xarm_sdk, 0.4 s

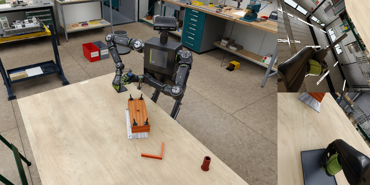R 277 -289 1, 3 1 -100, 94 34 4, 0, tips 18 40 106, 19 52 108, 7 45 63, -10 43 56, -22 42 51. L 466 -105 241, 100 7 7, -5 95 -31, 0, tips 16 -43 124, 17 -52 123, 6 -42 78, -10 -38 74, -23 -36 72. Base. Camera 1591 721 1103, -71 -43 -56, -53 85 2
right.set_servo_cartesian([276.8, -289.0, 1.3, 178.0, -0.1, 109.8])
right.set_gripper_position(0)
right.move_thumb(17.8, 39.8, 106.1)
right.move_index(19.1, 52.0, 107.8)
right.move_middle(6.8, 44.7, 62.5)
right.move_ring(-10.2, 42.8, 55.8)
right.move_little(-21.8, 42.1, 51.1)
left.set_servo_cartesian([465.8, -104.9, 241.1, -77.5, 71.7, -74.0])
left.set_gripper_position(0)
left.move_thumb(16.0, -42.8, 123.9)
left.move_index(17.0, -52.4, 123.0)
left.move_middle(5.9, -42.4, 77.9)
left.move_ring(-9.6, -38.4, 74.3)
left.move_little(-22.5, -36.5, 71.7)
base.move(0.0, 0.0, 0.0)

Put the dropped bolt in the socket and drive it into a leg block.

right.set_servo_cartesian([276.9, -288.9, 1.2, 178.0, -0.1, 109.8])
right.move_thumb(17.8, 35.3, 106.0)
right.move_index(18.1, 56.9, 107.5)
right.move_middle(6.8, 44.8, 62.5)
right.move_ring(-10.4, 43.1, 55.4)
right.move_little(-21.4, 42.1, 51.2)
left.set_servo_cartesian([465.7, -104.7, 241.6, -78.5, 71.7, -74.9])
left.move_thumb(18.0, -56.8, 117.9)
left.move_index(18.8, -40.9, 117.8)
left.move_middle(5.9, -43.3, 73.9)
left.move_ring(-9.7, -40.5, 65.8)
left.move_little(-20.7, -38.8, 59.6)
base.move(0.0, 0.3, 0.0)
